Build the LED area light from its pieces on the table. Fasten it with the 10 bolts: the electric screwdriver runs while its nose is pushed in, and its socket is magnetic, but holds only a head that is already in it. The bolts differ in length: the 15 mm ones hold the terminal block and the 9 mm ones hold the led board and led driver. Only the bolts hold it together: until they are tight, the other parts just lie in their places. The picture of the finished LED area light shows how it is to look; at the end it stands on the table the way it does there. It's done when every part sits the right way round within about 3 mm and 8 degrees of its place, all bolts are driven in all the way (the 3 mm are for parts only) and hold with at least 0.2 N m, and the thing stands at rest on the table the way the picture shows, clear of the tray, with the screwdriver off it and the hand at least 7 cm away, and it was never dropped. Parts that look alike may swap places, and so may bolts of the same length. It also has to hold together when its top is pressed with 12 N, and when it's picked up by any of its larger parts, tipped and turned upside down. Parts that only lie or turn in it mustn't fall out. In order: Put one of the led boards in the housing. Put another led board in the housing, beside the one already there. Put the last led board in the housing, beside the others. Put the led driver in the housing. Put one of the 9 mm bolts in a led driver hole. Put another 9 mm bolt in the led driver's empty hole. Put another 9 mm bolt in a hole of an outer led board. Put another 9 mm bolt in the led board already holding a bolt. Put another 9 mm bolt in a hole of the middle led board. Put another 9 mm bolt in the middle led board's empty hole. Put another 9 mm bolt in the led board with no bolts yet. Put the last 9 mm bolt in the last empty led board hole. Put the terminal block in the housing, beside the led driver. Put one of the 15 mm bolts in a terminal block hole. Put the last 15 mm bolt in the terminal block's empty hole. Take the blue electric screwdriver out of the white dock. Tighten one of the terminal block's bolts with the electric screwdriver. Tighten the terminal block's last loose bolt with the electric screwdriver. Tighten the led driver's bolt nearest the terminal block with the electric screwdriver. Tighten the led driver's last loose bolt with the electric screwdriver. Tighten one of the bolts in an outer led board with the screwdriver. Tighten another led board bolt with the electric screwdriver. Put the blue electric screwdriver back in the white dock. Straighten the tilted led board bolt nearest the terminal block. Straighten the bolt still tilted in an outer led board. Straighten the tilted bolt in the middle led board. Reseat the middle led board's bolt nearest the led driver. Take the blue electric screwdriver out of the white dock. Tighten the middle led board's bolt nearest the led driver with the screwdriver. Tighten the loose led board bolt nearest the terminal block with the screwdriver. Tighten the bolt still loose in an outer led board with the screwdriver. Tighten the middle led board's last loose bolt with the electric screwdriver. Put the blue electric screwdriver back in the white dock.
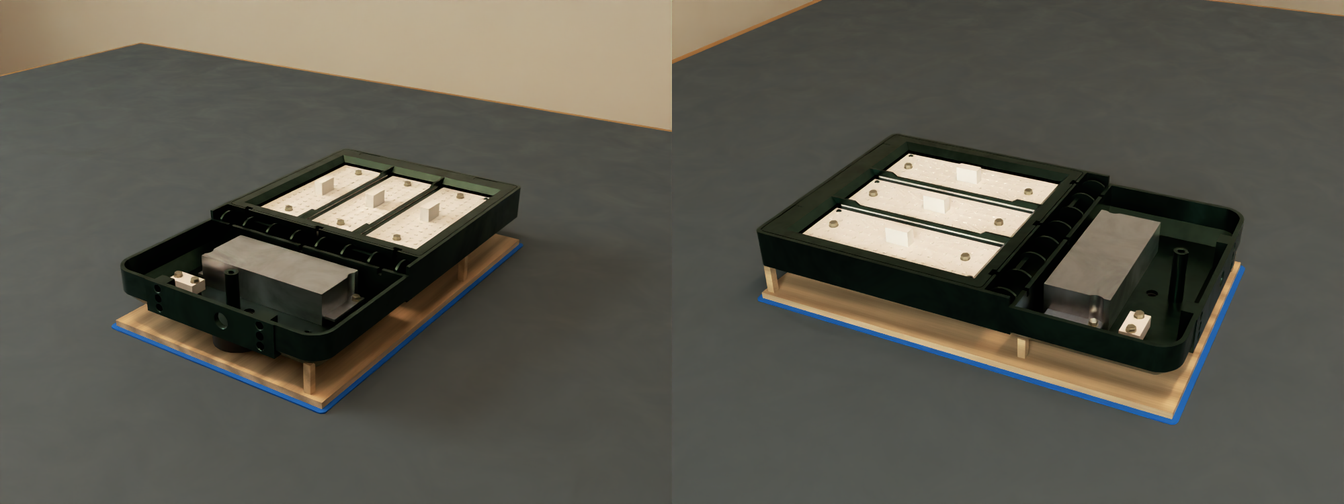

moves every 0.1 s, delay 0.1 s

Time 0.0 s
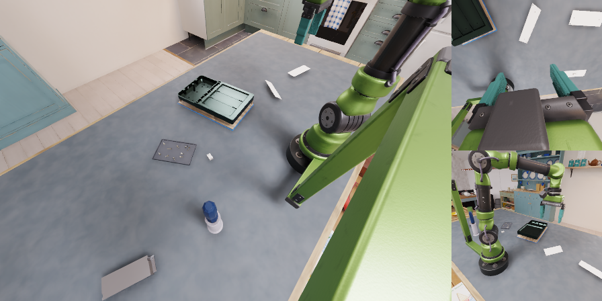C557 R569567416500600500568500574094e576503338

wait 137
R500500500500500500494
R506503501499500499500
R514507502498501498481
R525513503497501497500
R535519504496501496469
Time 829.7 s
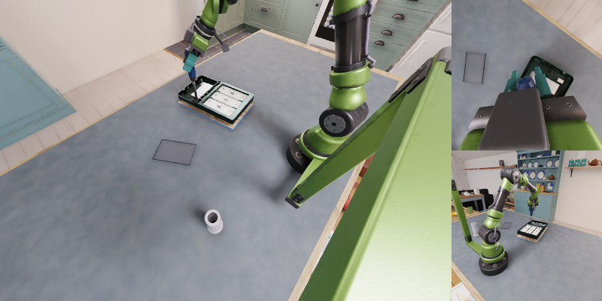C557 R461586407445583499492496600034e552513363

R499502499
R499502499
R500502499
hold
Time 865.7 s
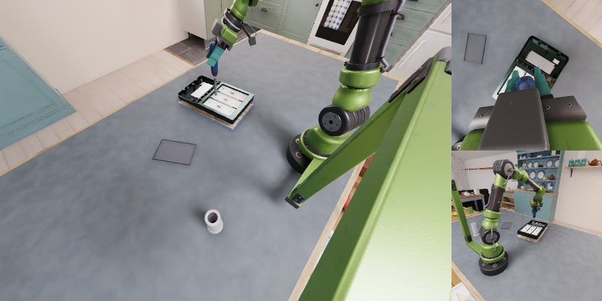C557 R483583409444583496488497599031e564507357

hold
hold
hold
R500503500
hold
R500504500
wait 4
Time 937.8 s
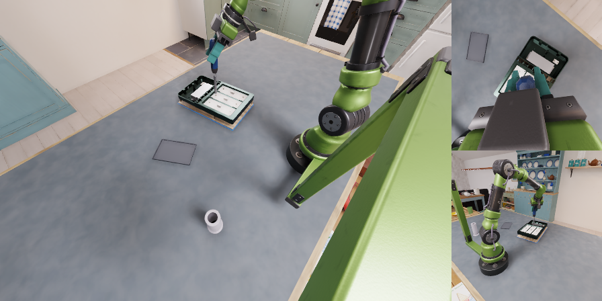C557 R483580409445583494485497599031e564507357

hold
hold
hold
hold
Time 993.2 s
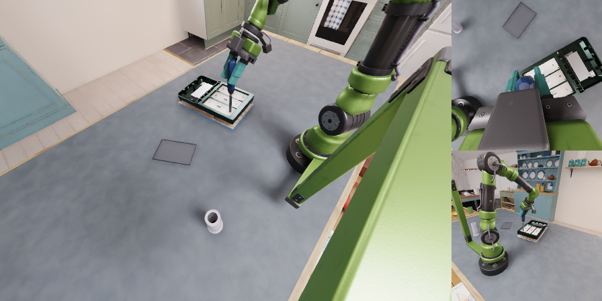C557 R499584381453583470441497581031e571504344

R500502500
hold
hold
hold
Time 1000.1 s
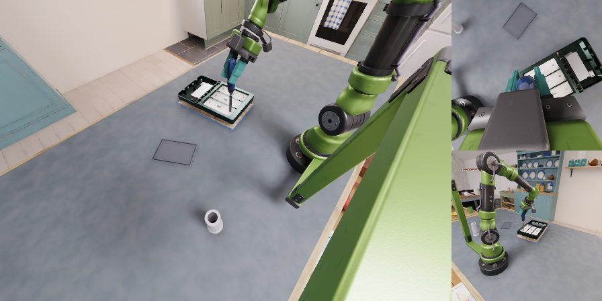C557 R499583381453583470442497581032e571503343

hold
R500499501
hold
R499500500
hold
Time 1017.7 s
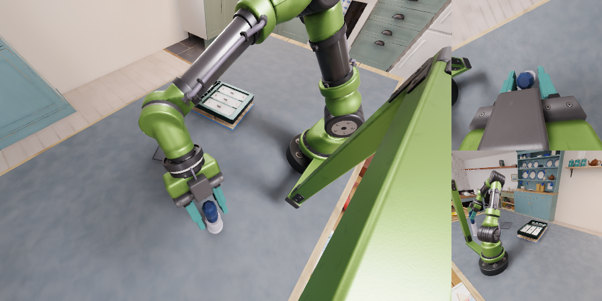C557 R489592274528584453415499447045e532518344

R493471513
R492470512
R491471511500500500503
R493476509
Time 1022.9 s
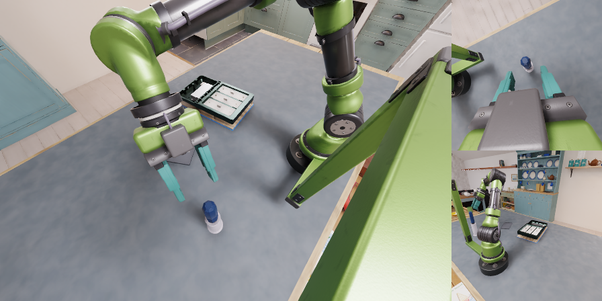C557 R484573283528584453415499447056e536515345

R503506535504511500500
R503508542505513499491
R502510547505514499500
R502512549505515499492
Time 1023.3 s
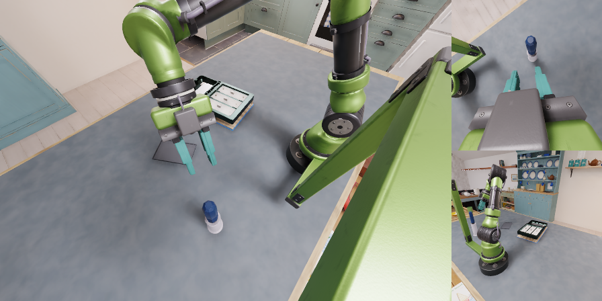C557 R485575296522586454408502460032e545511348

R502512549506516499500
R501511549506515500494
R500511550505515500500
R500512551504515500496
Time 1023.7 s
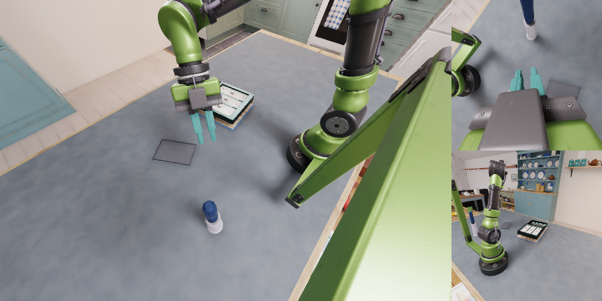C557 R486580318512589457402505482018e554508348

R501512550504516499500
R502512549504516499500
R502513549504515500500
R501514549503515500500
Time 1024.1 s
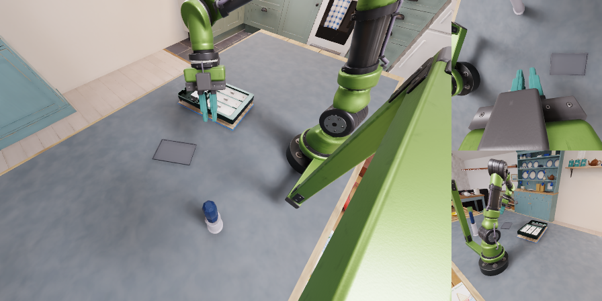C557 R487585339503592460400506506014e557507350

R499515549503516501500
R499515549503516501503
R501515548502516501500
R502514548501516501500
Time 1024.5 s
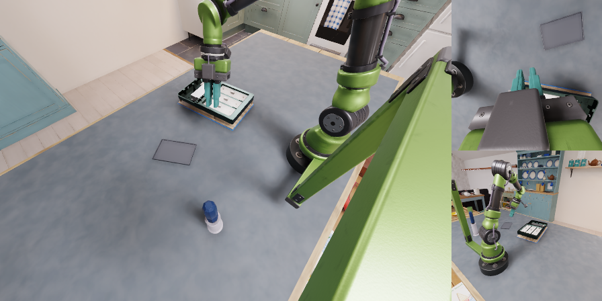C557 R487592360493593464404504529014e558508355

R502513548501515501500
R501514548501515501495
R501516548501516501500
R501518548501516501500
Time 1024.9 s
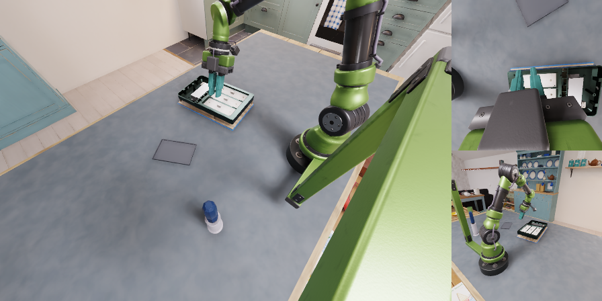C557 R488598381484593468414503550017e557511363

R502519548500516502505
R502519547500515502500
R502518547500515502500
R502517543500514502500
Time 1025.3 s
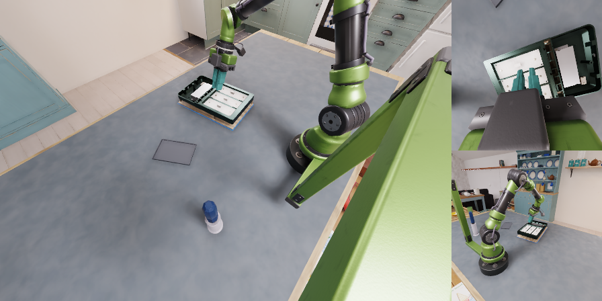C557 R489607404474593473430501571012e556518375

R503515534499511502500
R502514523499507501500
R501514512500504501500
R501513504
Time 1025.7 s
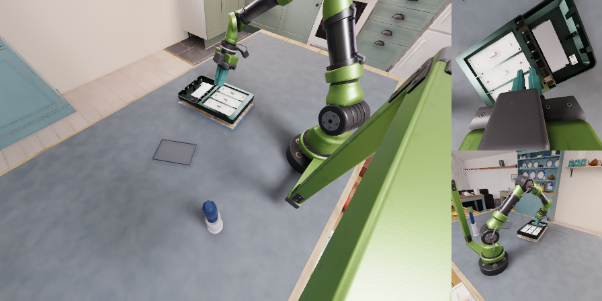C557 R490613417469592476440501580012e555523381

R501507501
hold
hold
hold
hold
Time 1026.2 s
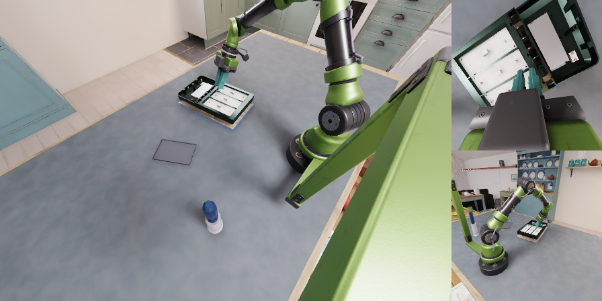C557 R491616418468592477441500581012e555524382

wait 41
R501501500498500503500
R503502501495500507500
R505502502492499510500
R505501502490499512500
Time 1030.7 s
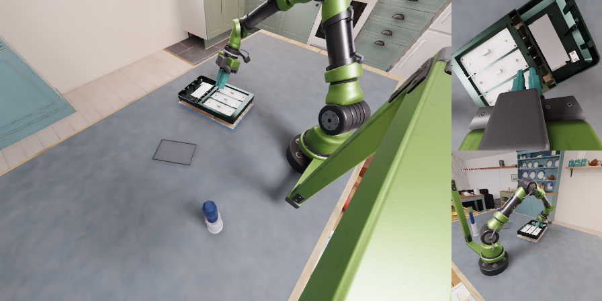C557 R491616418462588472441500581012e557525384

R505501502490499512500
R505502503491499512500
R503503503493500509500
R502503502496500506500
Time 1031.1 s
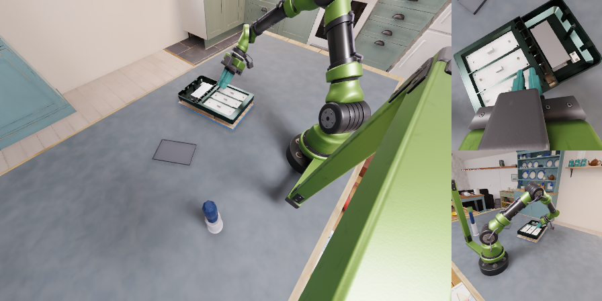C557 R494617419448576460440500580012e565530392

R500504500
R500504501
R500504500
R500503500
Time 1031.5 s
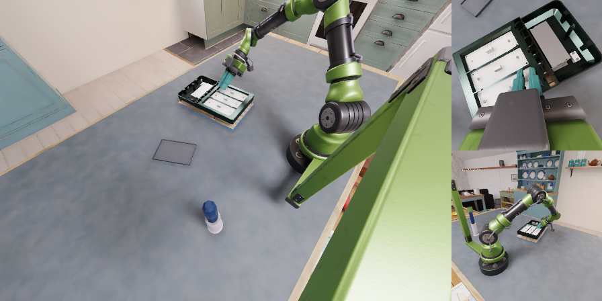C557 R494619419445573459440500580012e567533394

hold
hold
R500500500500500500488
hold
hold
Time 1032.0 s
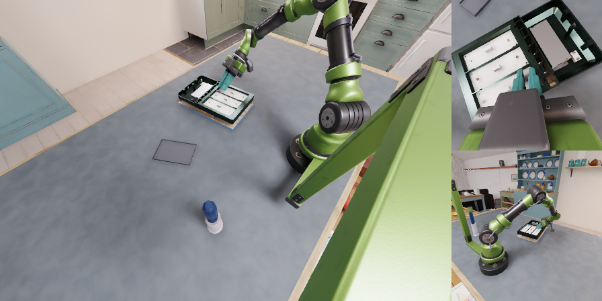C557 R494619419445573459440500580007e567533394

hold
hold
hold
hold
hold
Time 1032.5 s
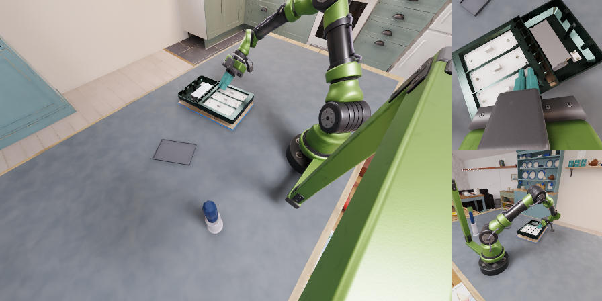C557 R494619419445573459440500580006e567533394

hold
hold
hold
hold
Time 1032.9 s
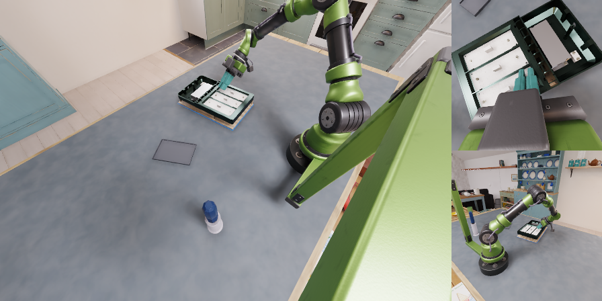C557 R494619419445573459440500580006e567533394

hold
hold
hold
hold
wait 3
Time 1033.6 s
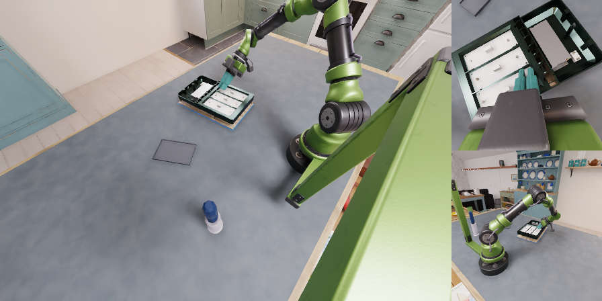C557 R494619419445573459440500580006e567533394

hold
hold
hold
hold
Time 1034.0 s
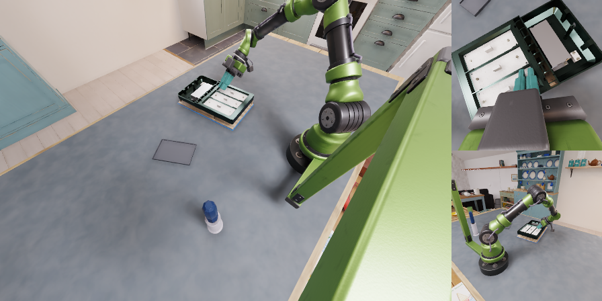C557 R494619419445573459440500580006e567533394

hold
hold
hold
hold
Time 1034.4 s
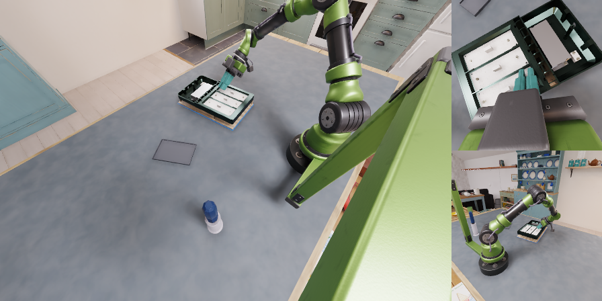C557 R494619419445573459440500580006e567533394

hold
hold
hold
hold
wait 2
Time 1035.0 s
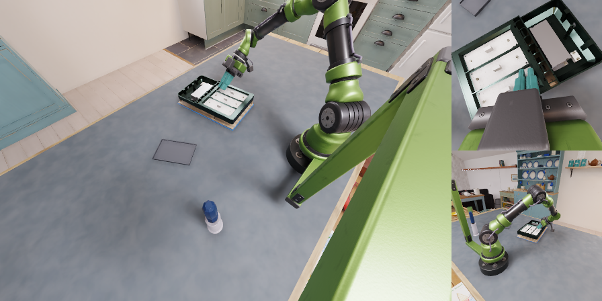C557 R494619419445573459440500580006e567533394

hold
hold
hold
hold
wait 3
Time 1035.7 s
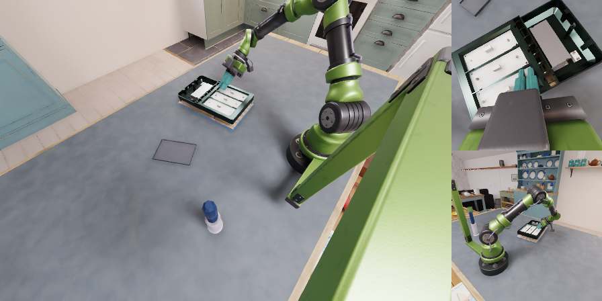C557 R494619419445573459440500580006e567533394

hold
hold
hold
hold
hold
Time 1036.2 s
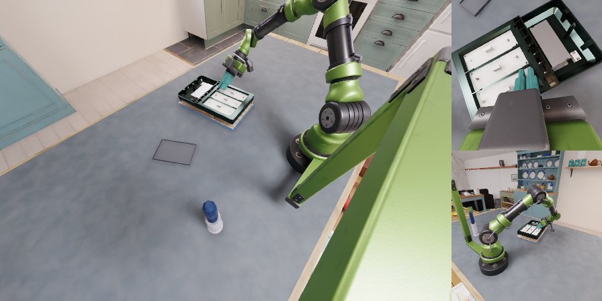C557 R494619419445573459440500580006e567533394

hold
hold
hold
R500501500501500498500
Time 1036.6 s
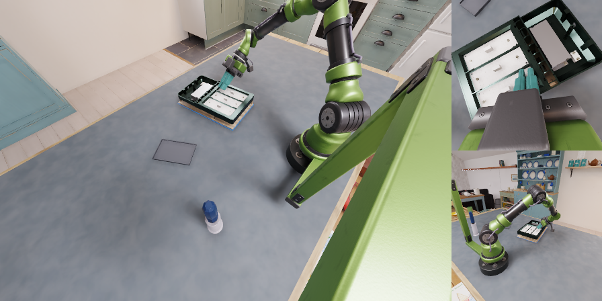C557 R494619419445573459440500580006e567533394

R500501500503500495500
R500501500505500494500
R500501500505500493500
R500500500505500493500
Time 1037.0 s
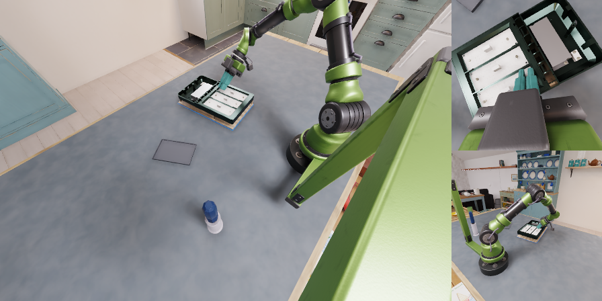C557 R493619419450578462440500580006e565531393

R500500500506500493500
R500500500506500493500
R500500500505500493500
R499500499505500493500
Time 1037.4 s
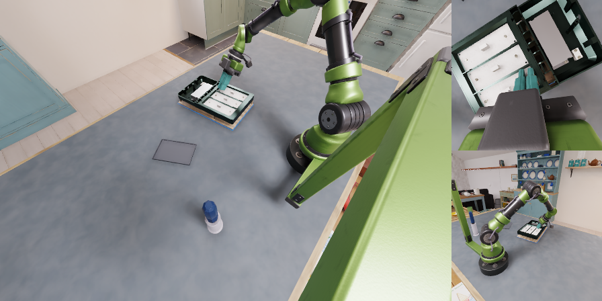C557 R493620419458585468440500580006e561528389

R499500499506500493500
R499500499506500493500
R499501500505500493500
R499501500505500493500
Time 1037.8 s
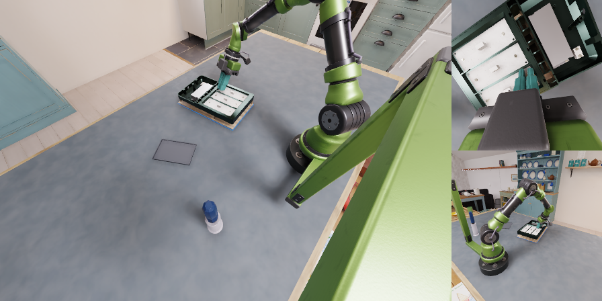C557 R493620419469592476440500580006e555525384

R499500500505500494500
R500500500504500495500
hold
hold
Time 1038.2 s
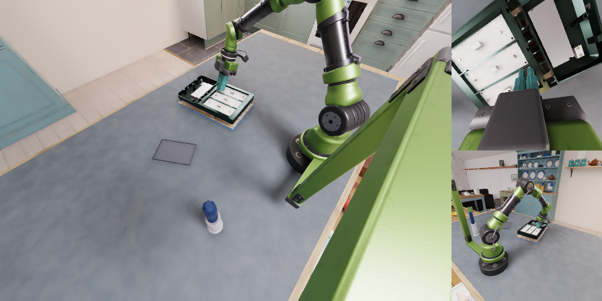C557 R493620419476595482440500580006e552524382

hold
hold
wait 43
R500501499
R499501499
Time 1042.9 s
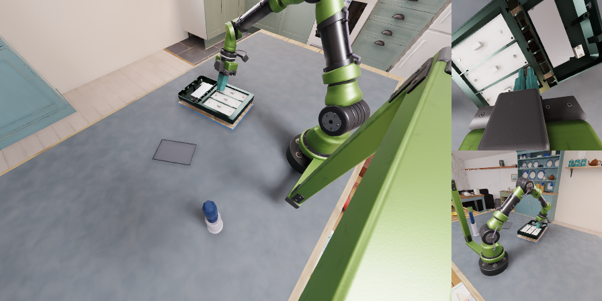C557 R493620419477596482440500580006e552524381

R499501498
R500501499
R501500500
R501500501
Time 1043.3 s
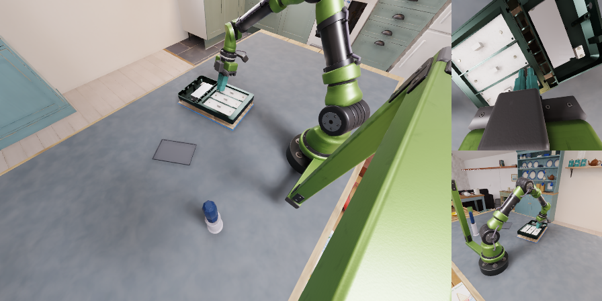C557 R492620418477596482440500580006e552524381

hold
R499500500
hold
hold
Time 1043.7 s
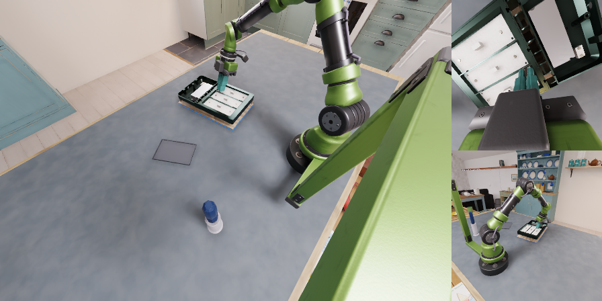C557 R492620418477596482440500580006e552524381

R501500499
hold
hold
R500501500
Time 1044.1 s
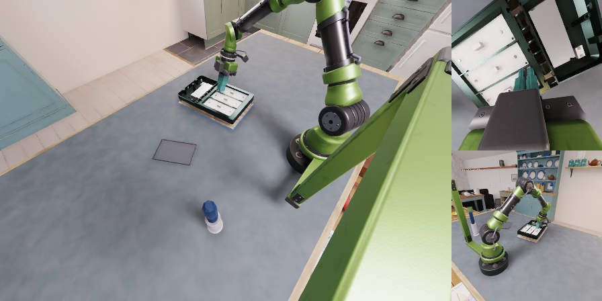C557 R493620418477596482440500580006e552524381

R500502501
hold
R500501499
hold
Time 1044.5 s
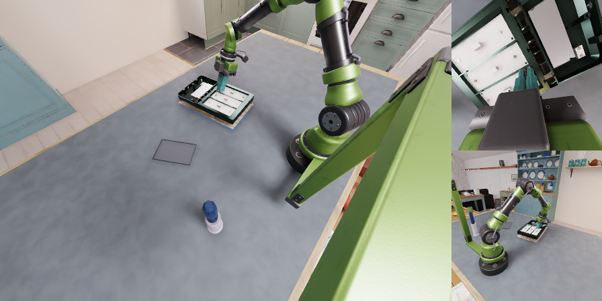C557 R492620419477596482440500580006e552524382

hold
hold
hold
hold
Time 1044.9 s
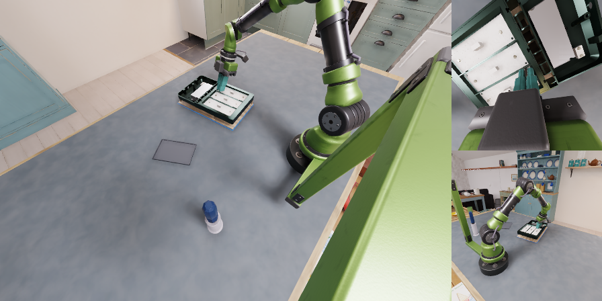C557 R492620419477596483440500580006e552524381

R500500499
hold
R499501500
hold
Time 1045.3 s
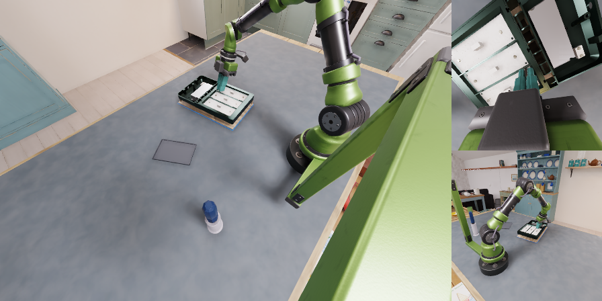C557 R492620419477596483440500580006e552524381

R500501500
hold
hold
hold
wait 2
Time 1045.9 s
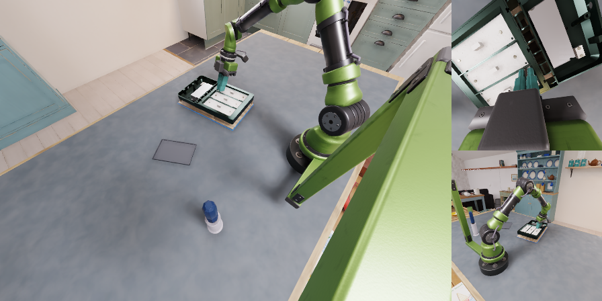C557 R492620419477596482440500580006e552524381

hold
hold
hold
hold
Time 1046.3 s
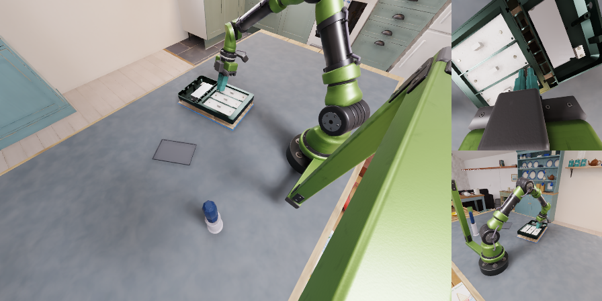C557 R492620419477596482440500580006e552524381

hold
hold
hold
hold
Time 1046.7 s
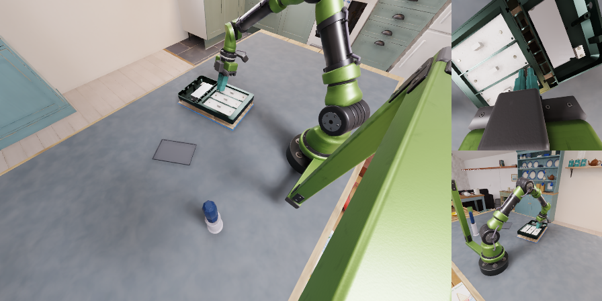C557 R492620419477596482440500580006e552524381

R500500500
hold
R500499500500500500514
R500499500500500500504
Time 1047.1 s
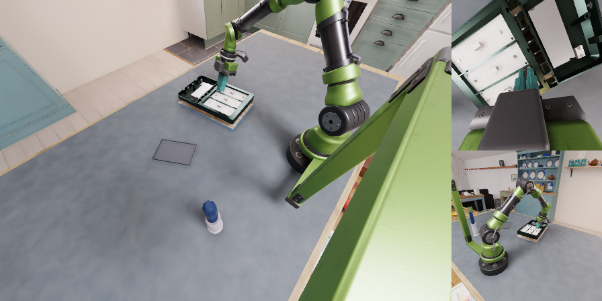C557 R492620419477596482440500580006e552524381

hold
hold
hold
hold
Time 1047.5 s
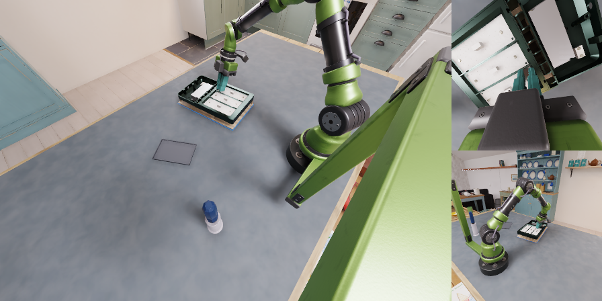C557 R493620418477596482440500580010e552524381

hold
hold
hold
hold
